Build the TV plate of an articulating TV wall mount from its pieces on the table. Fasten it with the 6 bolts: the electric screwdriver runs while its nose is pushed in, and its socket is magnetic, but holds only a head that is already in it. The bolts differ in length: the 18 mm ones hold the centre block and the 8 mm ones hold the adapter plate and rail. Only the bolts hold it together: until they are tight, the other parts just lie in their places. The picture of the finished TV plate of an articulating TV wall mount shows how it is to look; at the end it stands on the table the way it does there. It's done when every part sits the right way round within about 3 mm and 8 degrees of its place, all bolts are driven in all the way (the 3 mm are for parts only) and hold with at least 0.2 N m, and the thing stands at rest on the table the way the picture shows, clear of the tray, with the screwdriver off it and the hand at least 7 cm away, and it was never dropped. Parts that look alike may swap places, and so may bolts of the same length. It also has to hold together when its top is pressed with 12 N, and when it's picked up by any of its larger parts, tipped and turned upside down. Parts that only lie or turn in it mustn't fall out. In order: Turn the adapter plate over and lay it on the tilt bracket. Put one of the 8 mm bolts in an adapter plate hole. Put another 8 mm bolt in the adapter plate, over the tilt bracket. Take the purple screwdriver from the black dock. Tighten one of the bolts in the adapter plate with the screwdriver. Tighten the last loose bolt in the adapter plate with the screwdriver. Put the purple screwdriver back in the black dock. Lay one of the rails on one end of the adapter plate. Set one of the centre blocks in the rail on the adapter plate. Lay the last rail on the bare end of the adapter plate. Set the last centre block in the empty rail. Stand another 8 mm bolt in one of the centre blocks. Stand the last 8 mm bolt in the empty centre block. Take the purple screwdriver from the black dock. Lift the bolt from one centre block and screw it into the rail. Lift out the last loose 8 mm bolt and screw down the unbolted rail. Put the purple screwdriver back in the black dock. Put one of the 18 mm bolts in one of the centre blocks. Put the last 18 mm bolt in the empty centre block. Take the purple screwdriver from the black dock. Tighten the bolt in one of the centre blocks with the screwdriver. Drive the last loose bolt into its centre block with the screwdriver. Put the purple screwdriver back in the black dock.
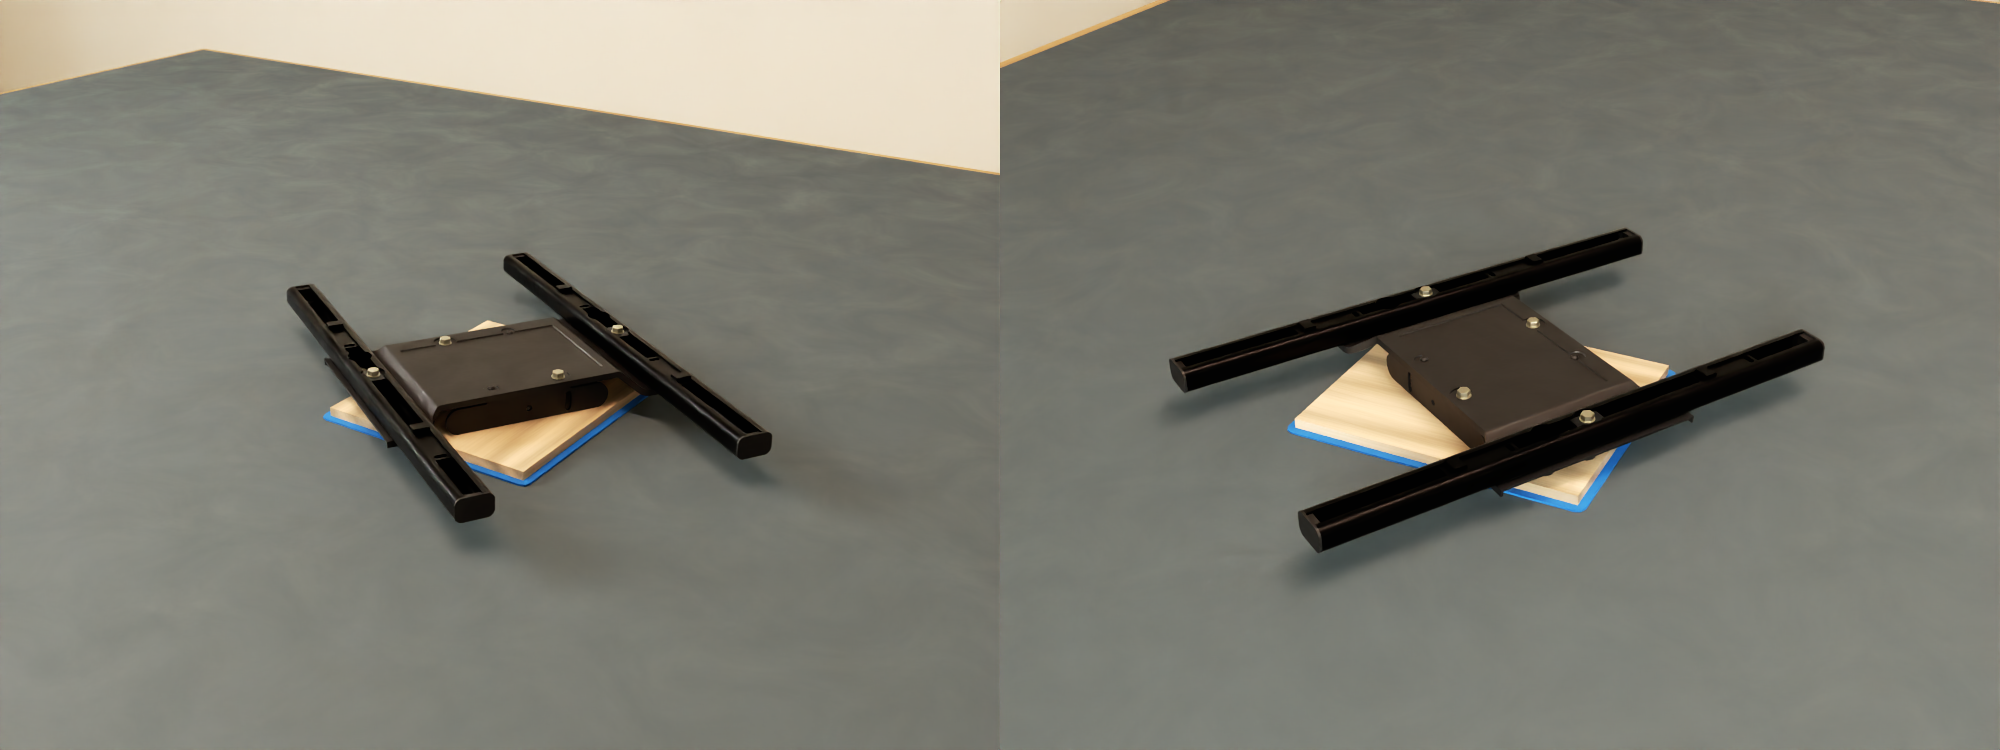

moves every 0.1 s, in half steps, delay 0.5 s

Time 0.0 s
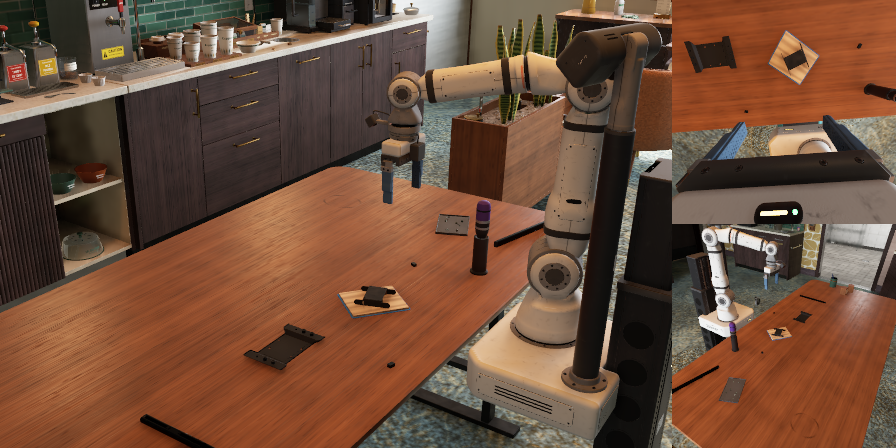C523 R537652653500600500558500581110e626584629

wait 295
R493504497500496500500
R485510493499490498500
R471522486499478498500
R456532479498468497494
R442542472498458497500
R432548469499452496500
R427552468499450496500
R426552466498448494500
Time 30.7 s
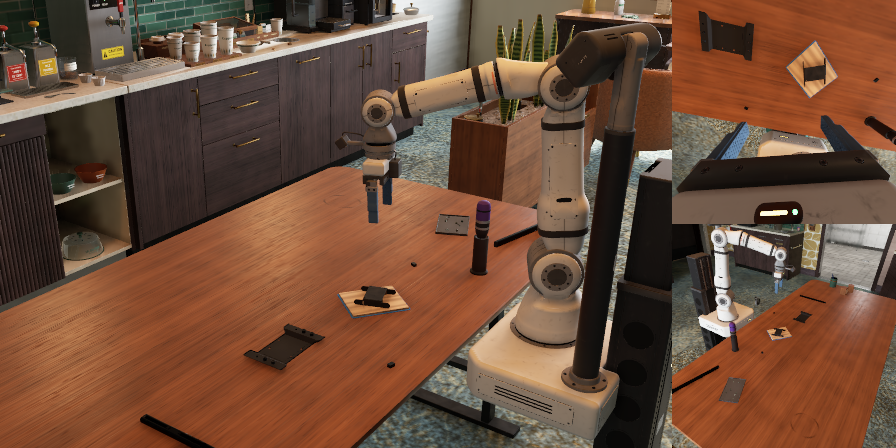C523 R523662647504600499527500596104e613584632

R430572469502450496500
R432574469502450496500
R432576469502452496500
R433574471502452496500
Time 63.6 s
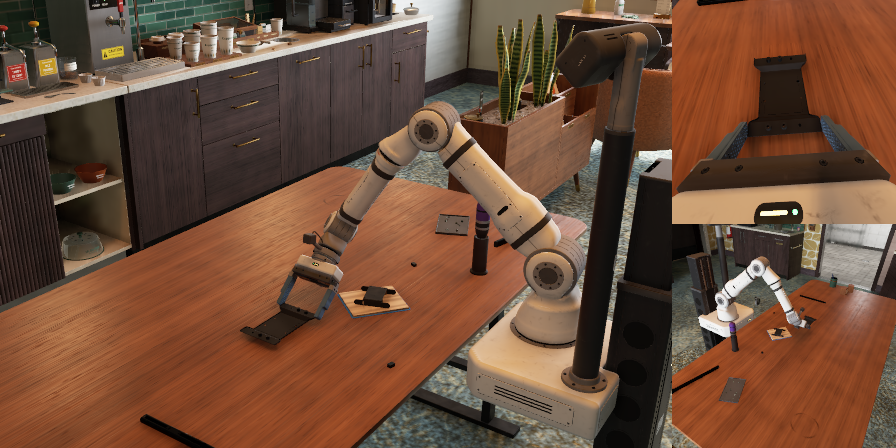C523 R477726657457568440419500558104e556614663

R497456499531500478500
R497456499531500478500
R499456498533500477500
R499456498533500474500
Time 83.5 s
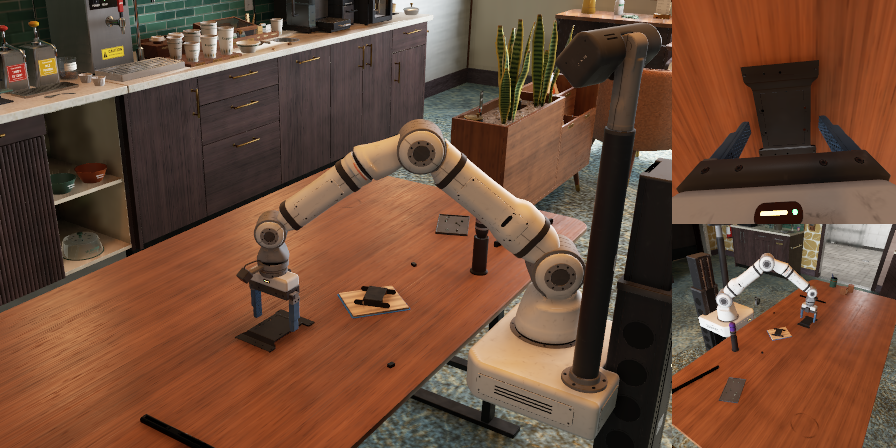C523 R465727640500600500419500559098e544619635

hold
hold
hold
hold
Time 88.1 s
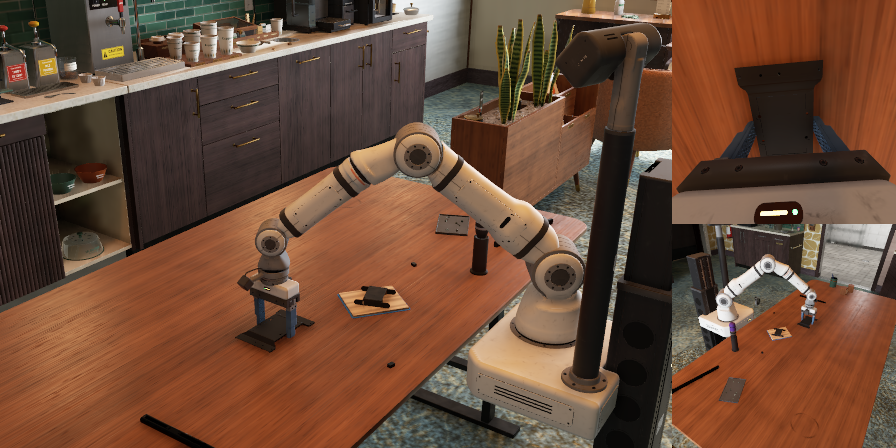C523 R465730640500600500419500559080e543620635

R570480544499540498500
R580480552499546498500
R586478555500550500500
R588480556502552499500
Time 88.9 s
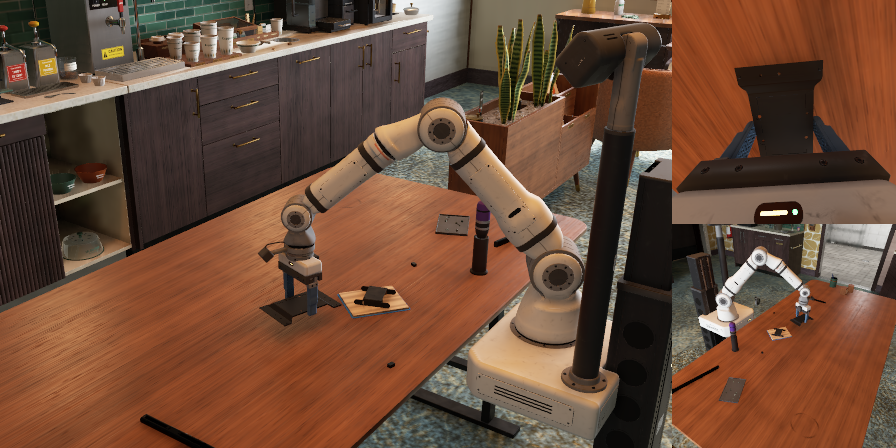C523 R482720650500600499442501582080e555608639

R589504558502550499500
R588506556499550498500
R575506548499544498500
R558508538500536500500
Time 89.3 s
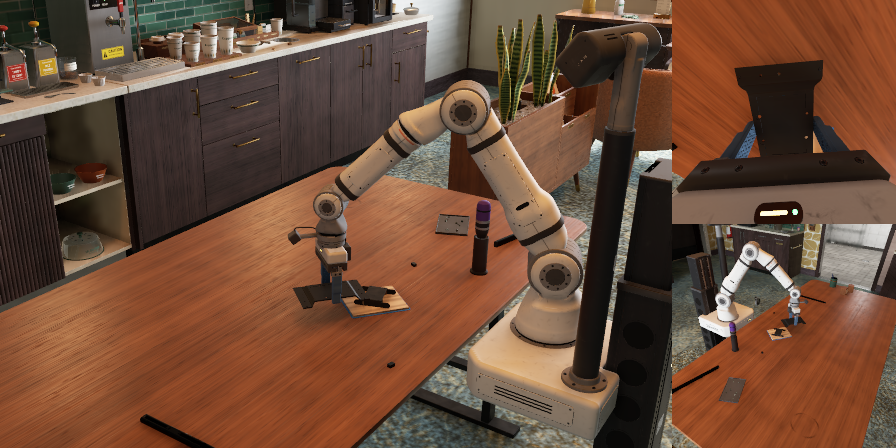C523 R499718661500600499476501597080e567600643

R537516525502524499500
R522526514502512499500
R509526506
R503520501500502500500
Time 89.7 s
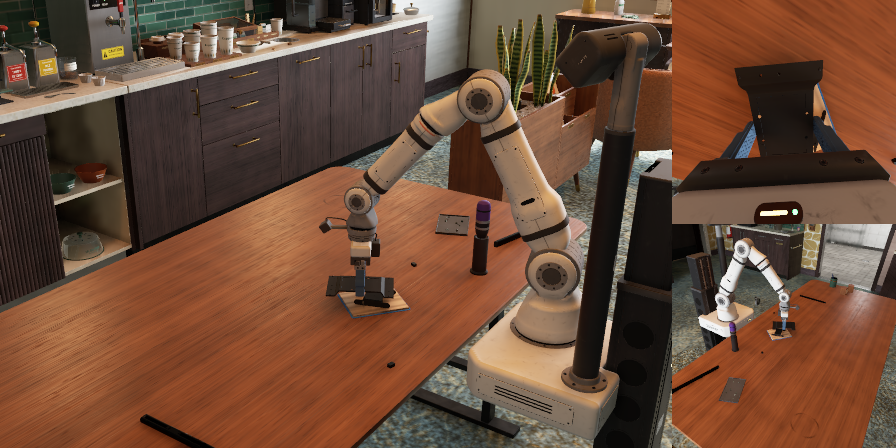C523 R519719673500600499514501599080e579594648

R500510500
hold
hold
hold
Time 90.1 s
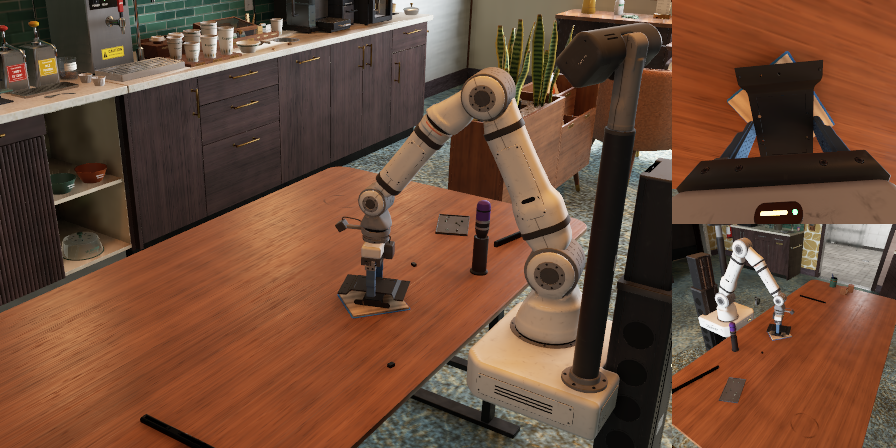C523 R524724677500600500525500597080e579595650

hold
hold
hold
hold
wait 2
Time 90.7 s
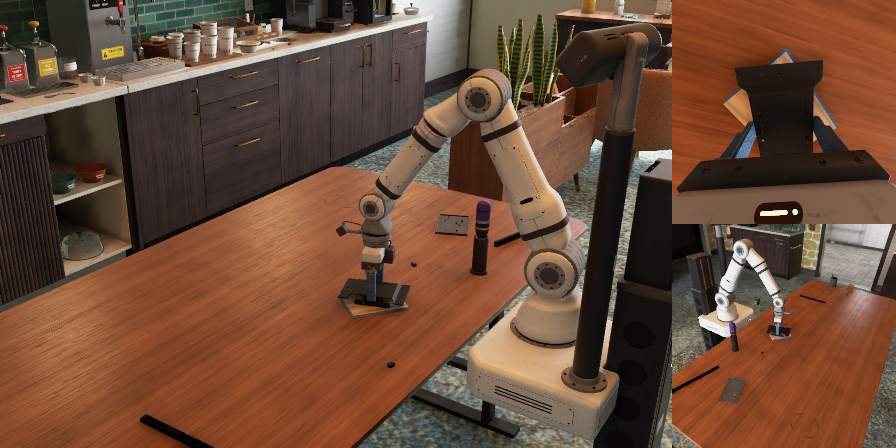C523 R524725677500600500526500597080e578595651

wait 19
R500500500
R500502500
R501506502
R501508502501500502500
R501508502
R500508500
R500506500
R500506500
R500504500
R500504500
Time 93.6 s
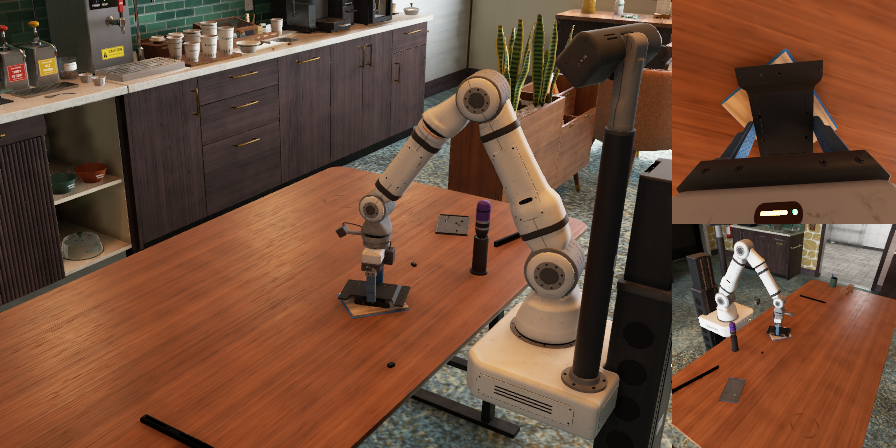C523 R524727677499600500526500597080e577596651

R500500500500500500500
hold
hold
hold
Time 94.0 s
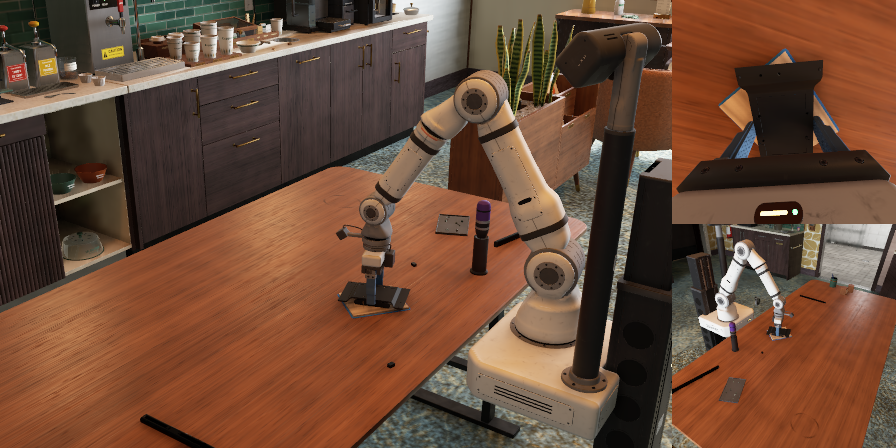C523 R524728677499600500526500597080e577596651

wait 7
R500502500
hold
hold
R502502499
hold
hold
hold
R503502501
hold
R501502502
R500502500
R499502498
R499500498
R501500497
hold
R502500499
hold
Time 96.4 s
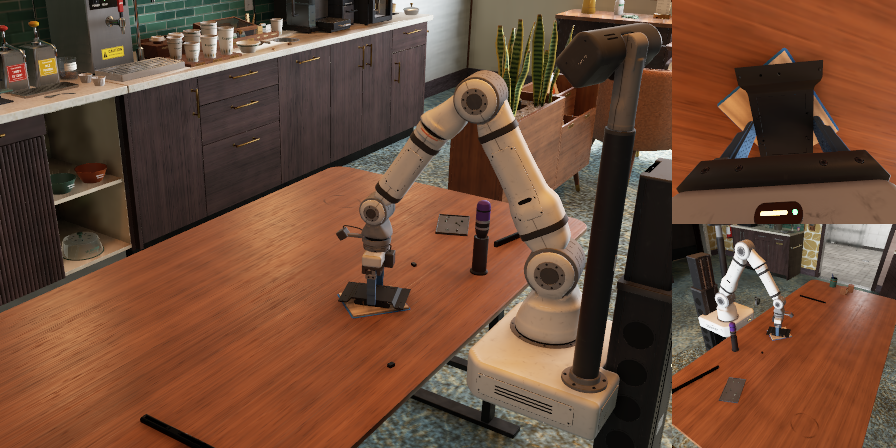C523 R524728677500600501526499597080e576596651

R501500502
R498498501
R497498499
hold
hold
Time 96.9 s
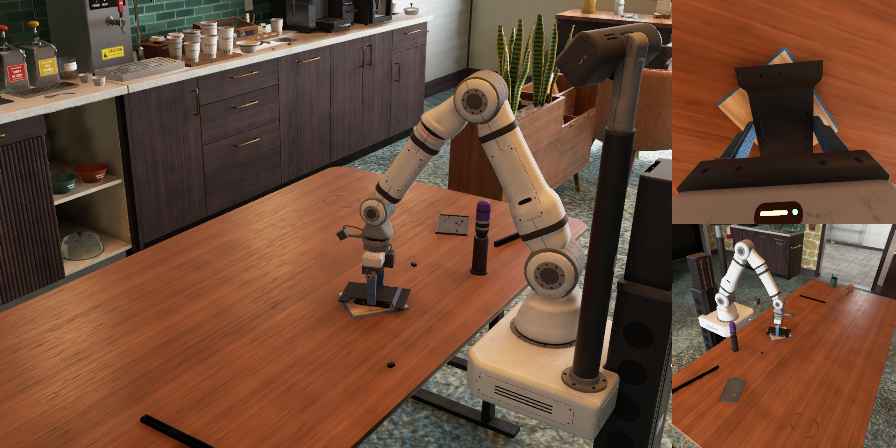C523 R525728677500600501526499597080e577596651

hold
hold
hold
hold
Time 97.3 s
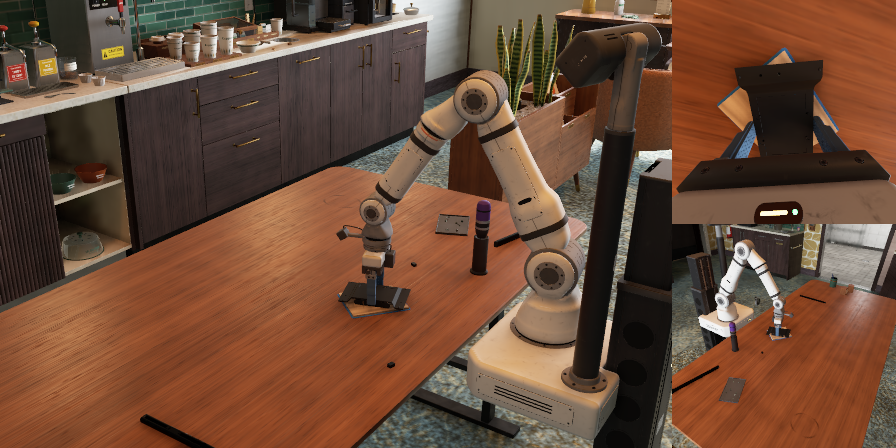C523 R525728677500600501526500597080e577596651

hold
R499500498
hold
hold
R500502500
hold
hold
hold
hold
hold
hold
R500502500500500500514
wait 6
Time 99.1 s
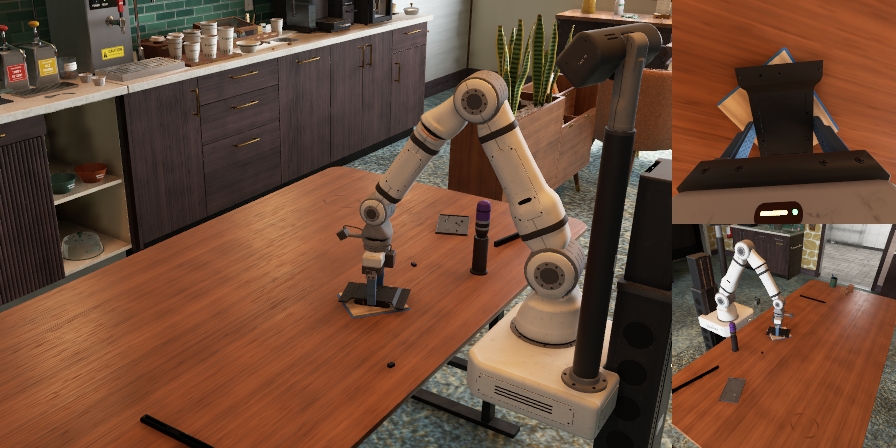C523 R525728677500600501526500597080e576596651

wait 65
R500498500
R500486500
R500474500
R504464509
R508464522499500498500
R515470546498498494500
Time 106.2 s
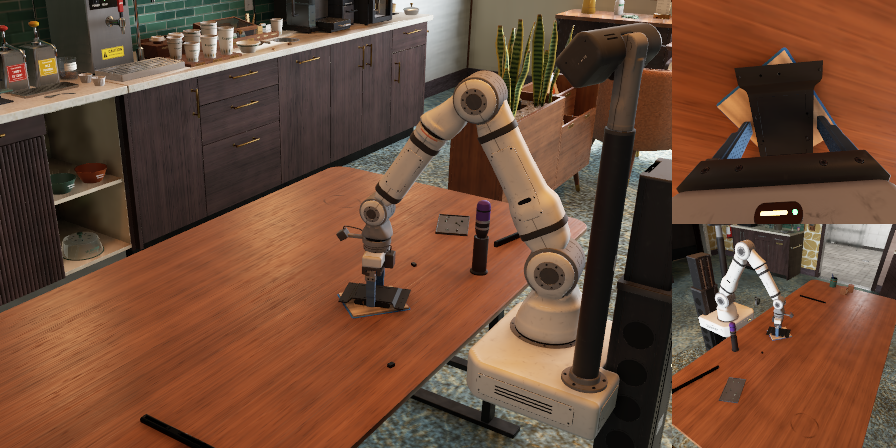C523 R525728677500600501526500597094e576596652

R521482566497498492460
R530490586498498490460
R538492598496500488460
R542490602498498487460
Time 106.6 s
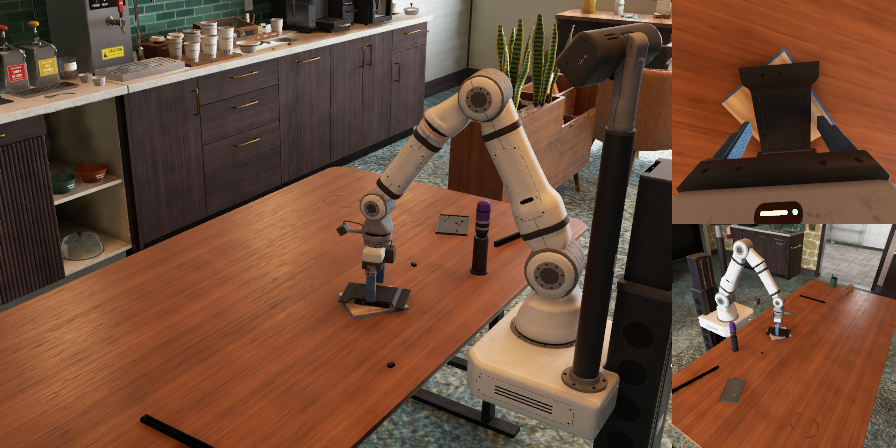C523 R525724678499600501526500597094e579595650

R543488601498498487460
R542488602498498487460
R540490604498500487460
R540492604498498487460
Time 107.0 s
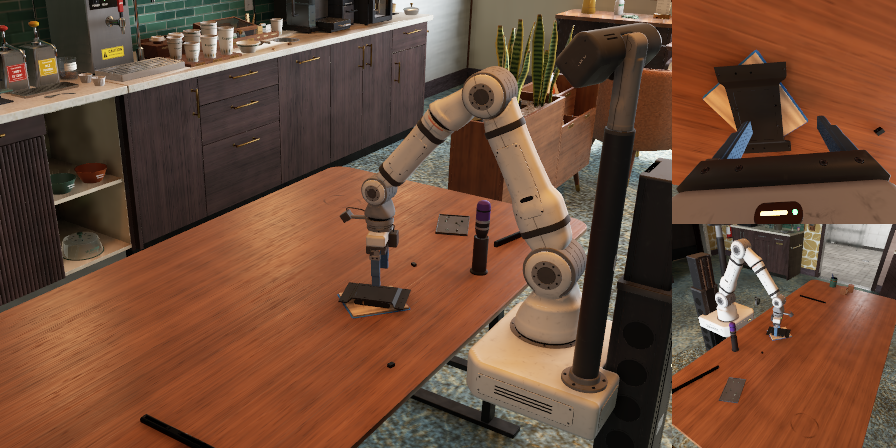C523 R529720690504600499525500597091e582595655

R539492602498498487467
R541492601498498487500
R541496601498498487500
R542500602500498486500
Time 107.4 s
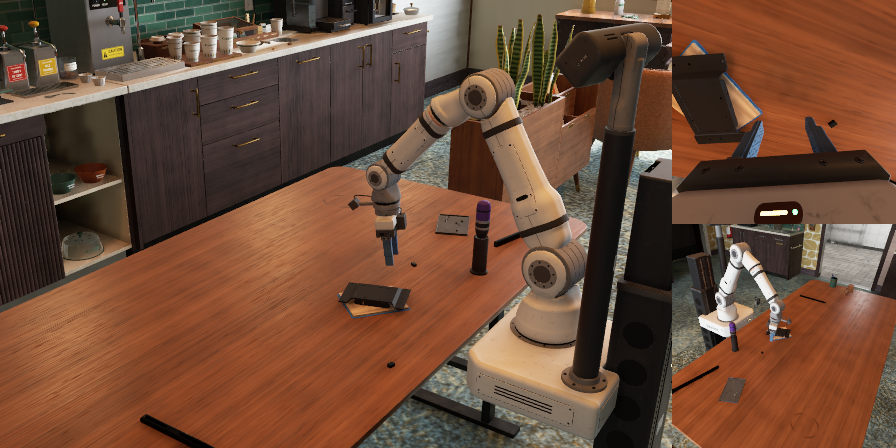C523 R539717713514599496524501597051e582599668

R540504604501498487500
R543508604499498488500
R545512603498498487500
R545514603498498487500
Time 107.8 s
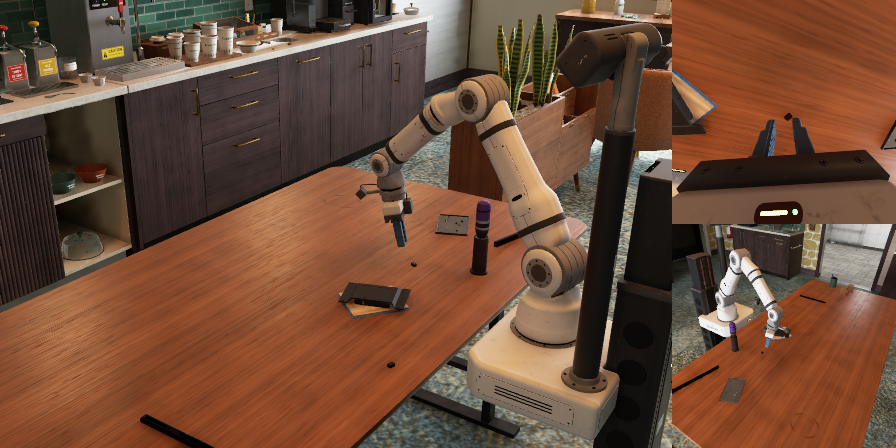C523 R548716733523597494523501597015e582606679

R542516600498498487500
R543514601499498488500
R543512601499500488500
R542512602498498487500
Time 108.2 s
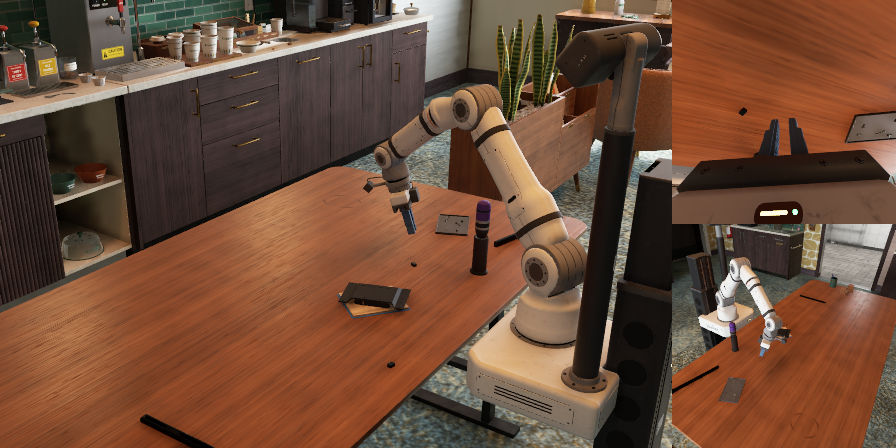C523 R555716752530595493522500598013e581612689

R538512600500498486500
R533512589499498488500
R528512576500498490500
R520514554500498493500
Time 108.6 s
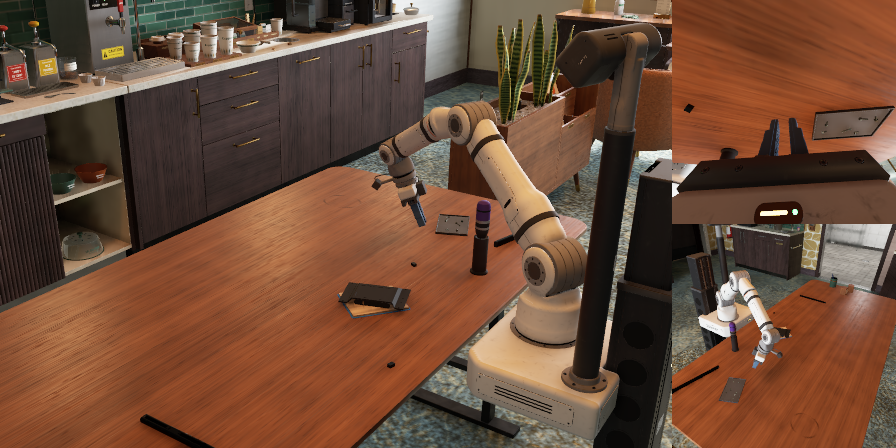C523 R564719772538592491521501598013e581626703

R513516533
R506516515501500497500
R503512505
R498510501
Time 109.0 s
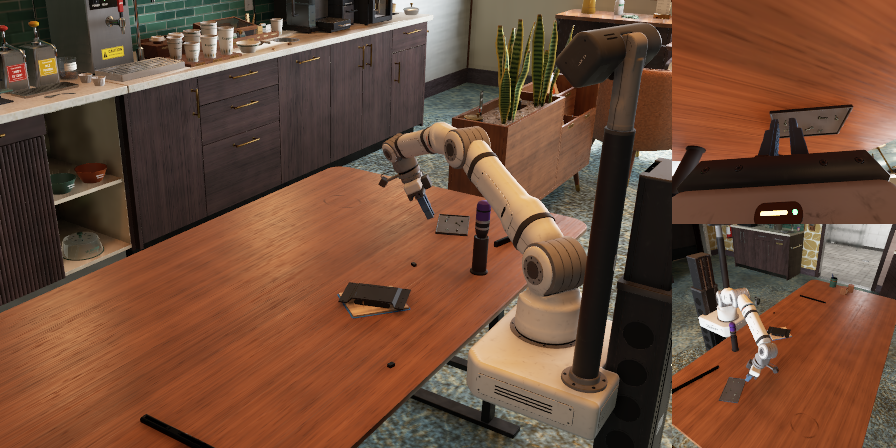C523 R572721792546588490520501598013e582646715

hold
R500500500
hold
hold
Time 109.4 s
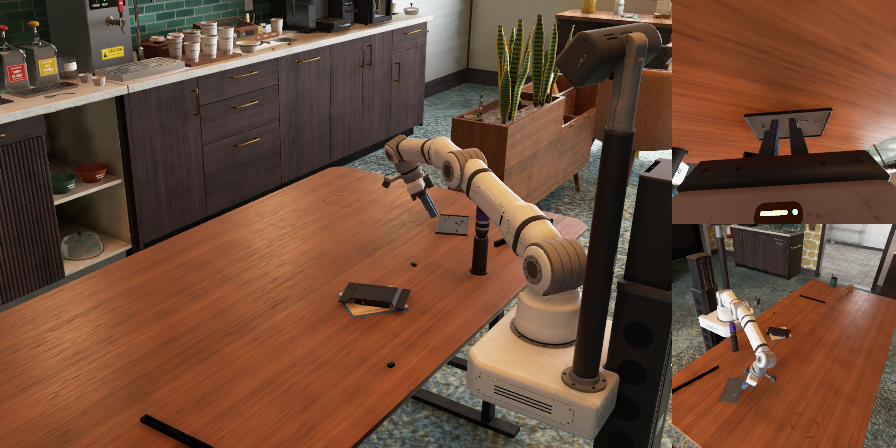C523 R576725800549586490520501598013e582661721

hold
hold
hold
hold
hold
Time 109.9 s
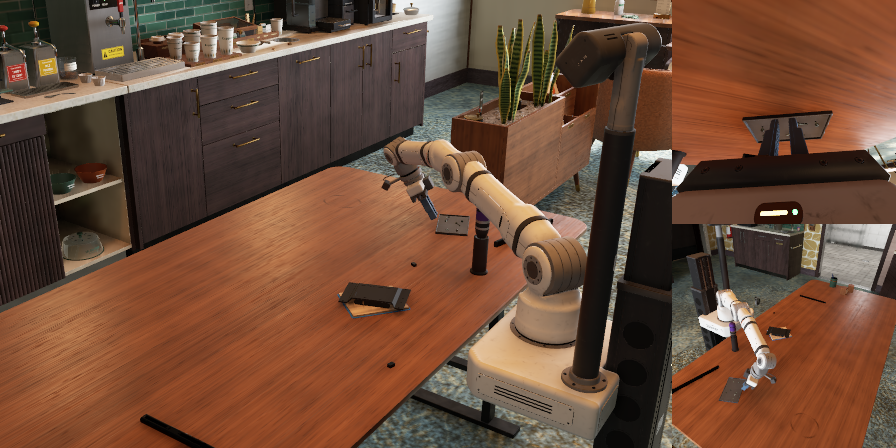C523 R576726800549586490520500598013e582662721

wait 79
R502500499501500504500
R504500495501502509503
R511496488505504518500
R517494479507506527496
R524492471509510538500
R527494469509512545500
R529494468511512548500
R528496466513512547500
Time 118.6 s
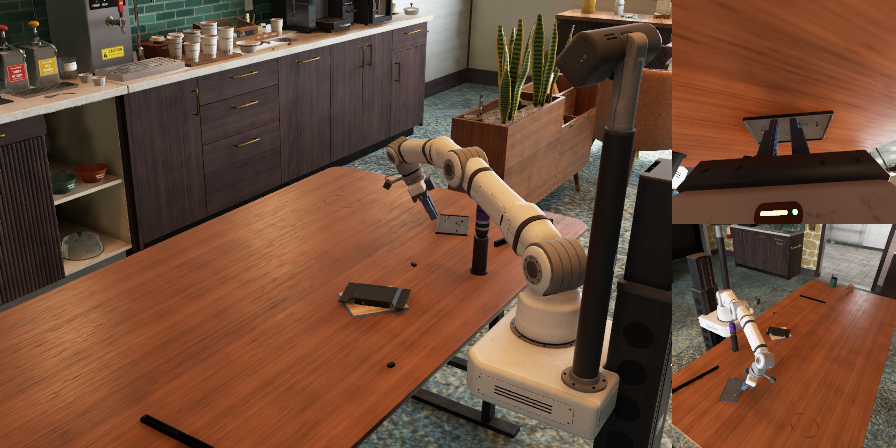C523 R576726799546588490520500598016e583659720

R524498468512512542500
R521498474511510536500
R516502481509506528500
R511510488505504518500
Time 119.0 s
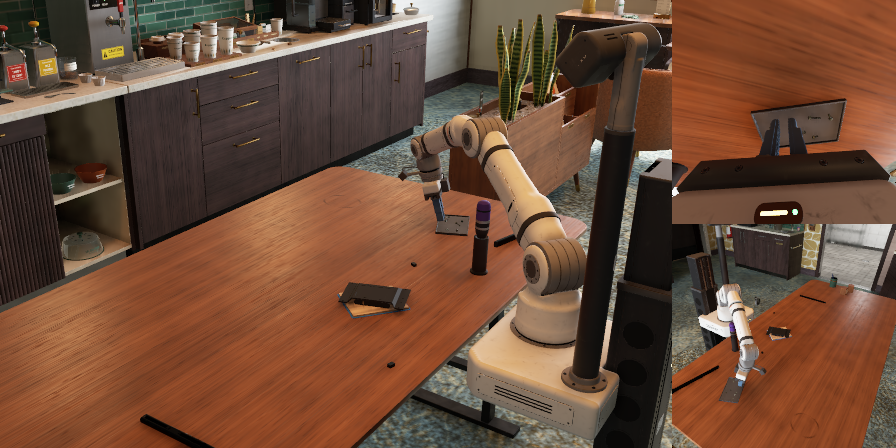C523 R581725794521598494527500596012e592637715

R505516494
R502518499
R500512500
hold
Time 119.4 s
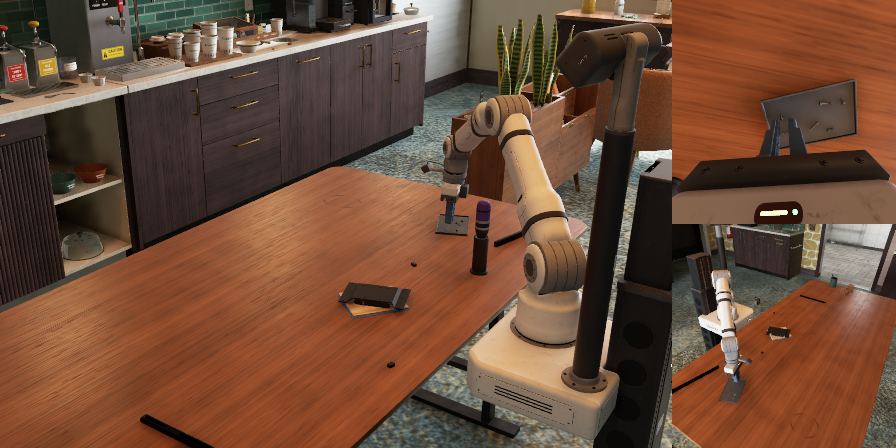C523 R586725787491600504535500594012e606620706

R500500500
hold
hold
hold
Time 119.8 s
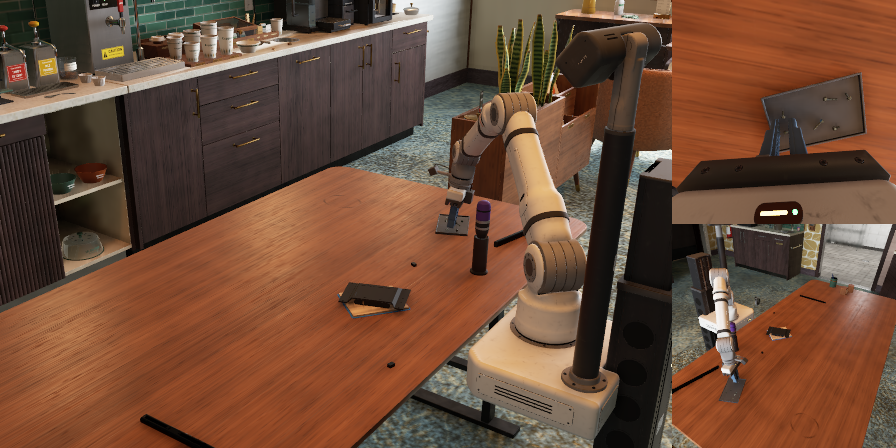C523 R587728787487599505535500594012e607620706

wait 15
R499502498
hold
R499506498501502502500
R500508500
R500510500
R500510500
R500508500
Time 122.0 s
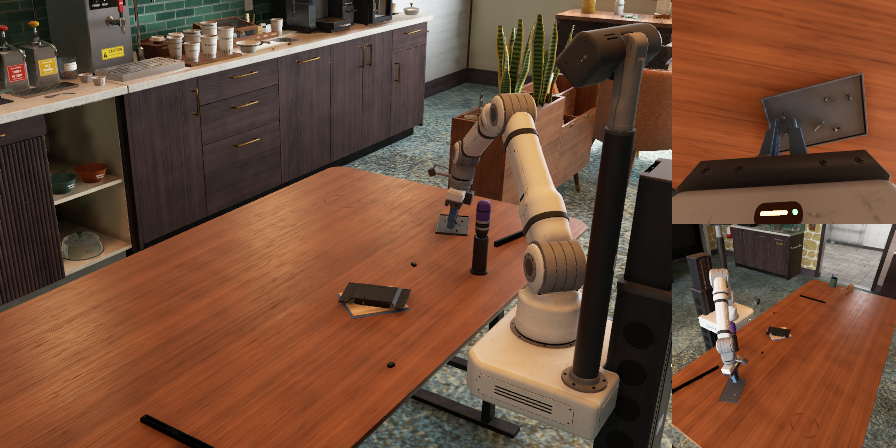C523 R586728786487599505535500594012e607620706

R500506500
R500504500
R500504500
hold
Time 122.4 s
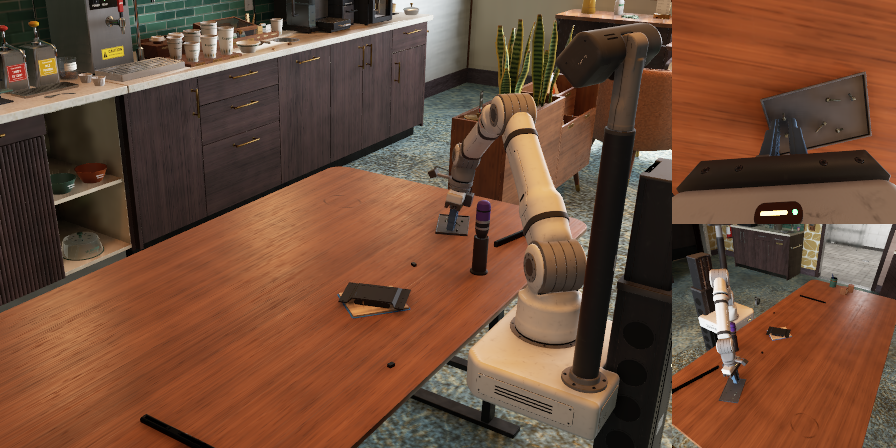C523 R586730786487599505536500593012e607620707

R500500500
hold
hold
hold
hold
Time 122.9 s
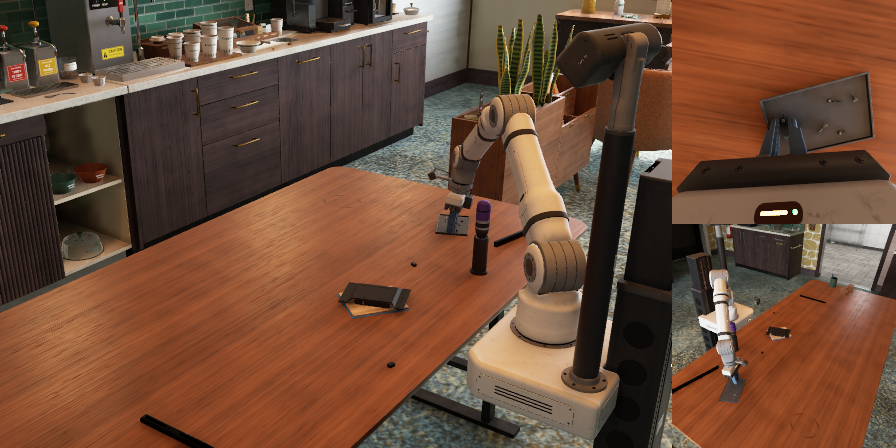C523 R586731786487599505536500593012e607621707

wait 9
R500500500500500500488
hold
hold
hold
hold
hold
hold
hold
hold
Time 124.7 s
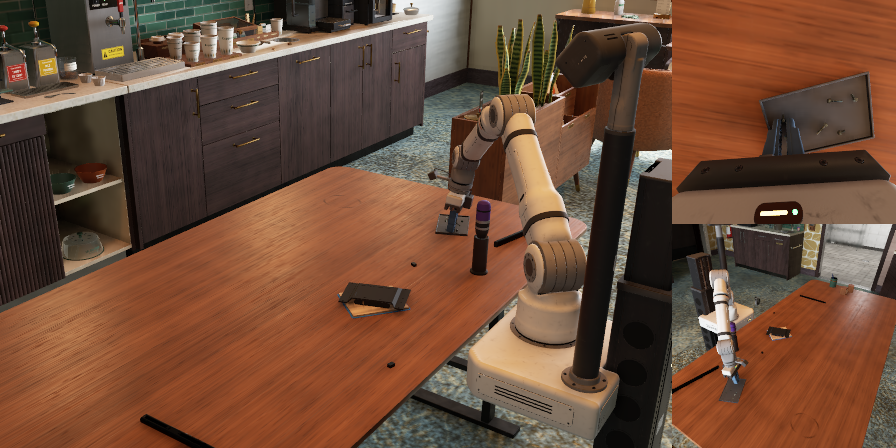C523 R586731786487599505536500593006e607621707

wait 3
R500494500
R503484501
R499472496499500498500
R493466486497500495500
R483470468495496489500
R474476448495492482500
R461478430493490476500
R452476417491488470500
R447474410490488468500
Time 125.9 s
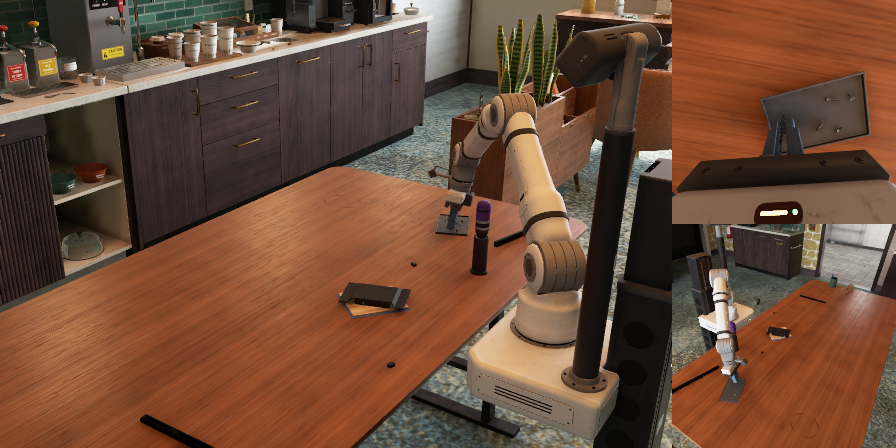C523 R586728786487599505536500593006e607620706

R445474407489488466500
R443476403491488465500
R441476405492486467500
R440476403492486467500
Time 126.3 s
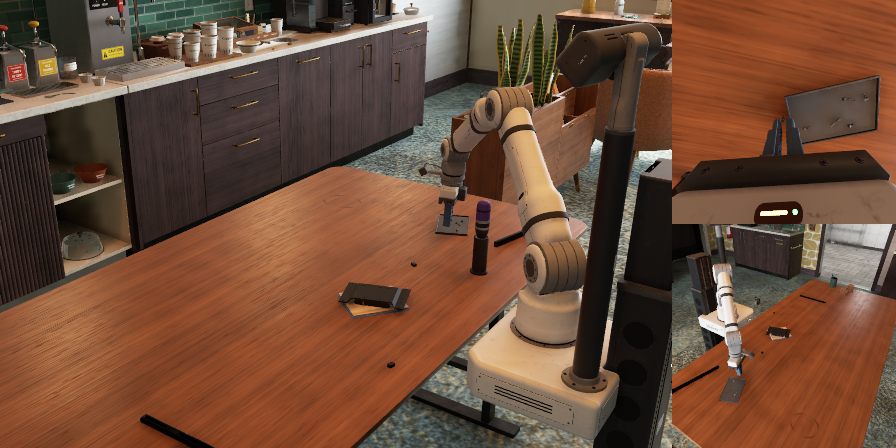C523 R581723777498600501532500595006e602614700

R441474407493486466500
R440482410495488465500
R440488410496488466500
R443496411496488466500
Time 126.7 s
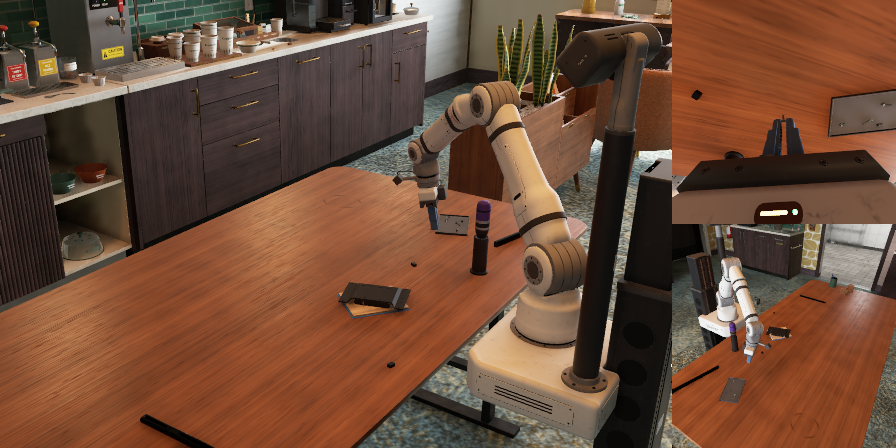C523 R568717756525597495522500597006e588609688

R446500408496488466500
R447504410496488466500
R447504410499486467500
R446506408499486467500
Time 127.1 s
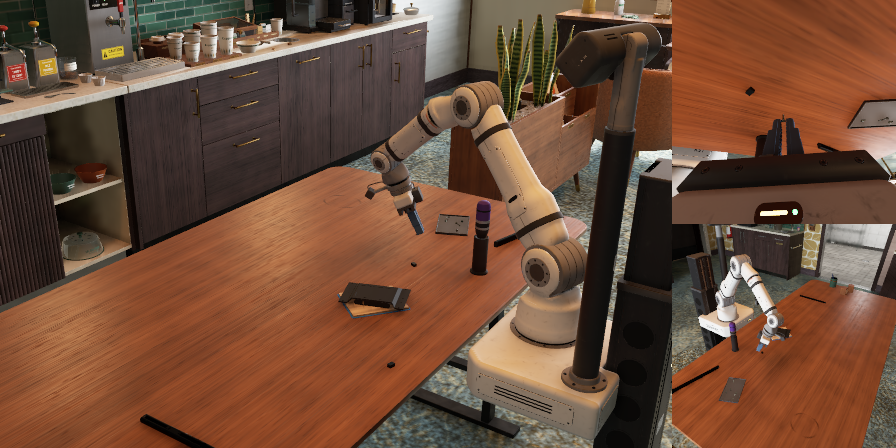C523 R557713740544589494514500599006e579609682

R445508407500488466500
R445510407500488466500
R442508406502488467500
R449508412501490470500
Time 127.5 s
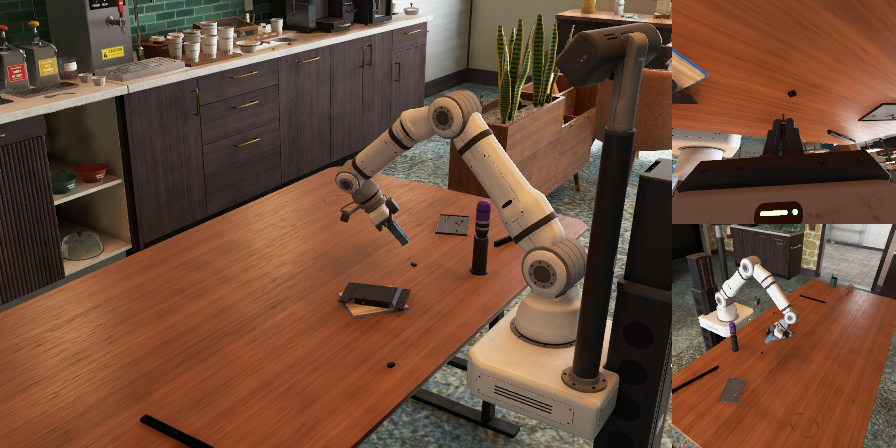C523 R544713720567574497504500600006e562614673

R456510426502492474500
R469516448501494480500
R480520468501496487500
R491522484501498494500
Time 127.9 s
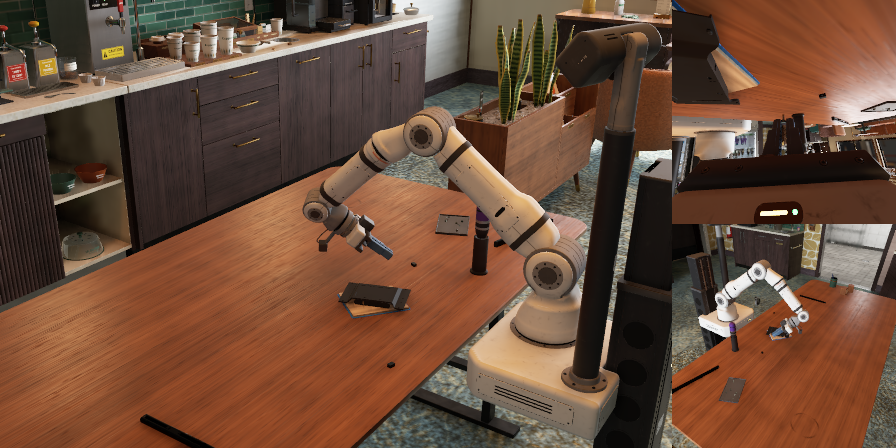C523 R533714701583556505494500600006e547624664

R497520495
R499512498
R500506500
hold
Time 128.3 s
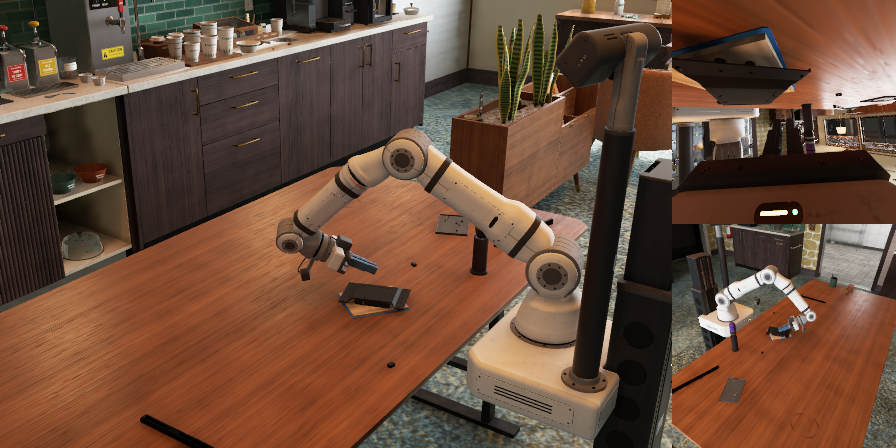C523 R524717687590542510488500599006e538633658

hold
hold
hold
hold
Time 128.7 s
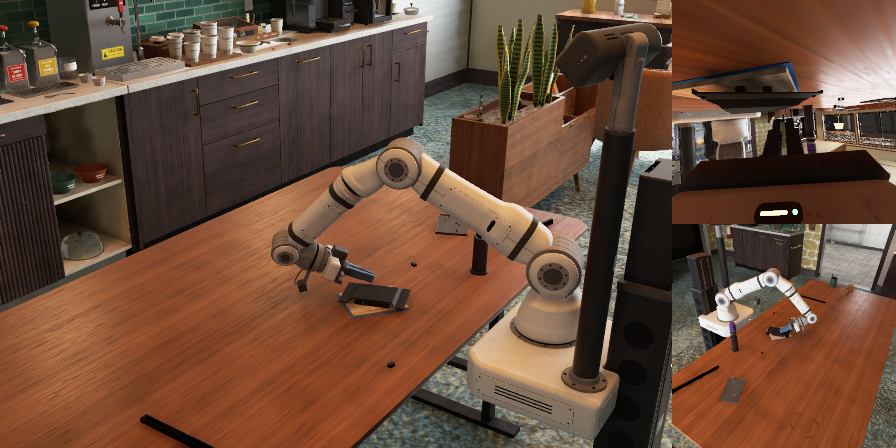C523 R523720686591540511488500599006e536635658

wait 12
R500502500
R499504498
R499506498
R499508498
hold
R500506500
R500504500
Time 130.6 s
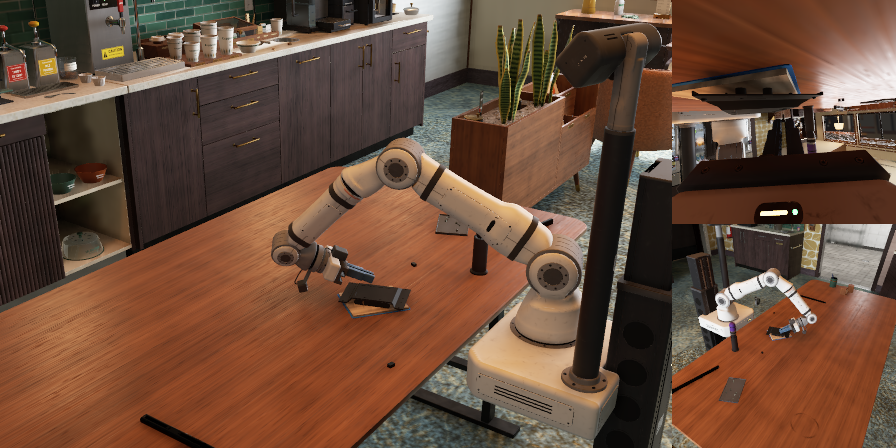C523 R523720686591540511488500599006e536636658

R500506500
hold
R500506500
R500500500
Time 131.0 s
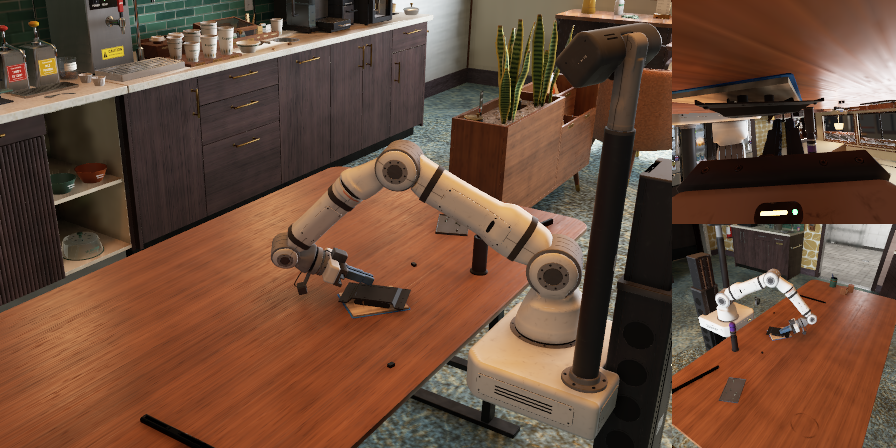C523 R523722686591540511488500599006e536636658

hold
hold
hold
hold
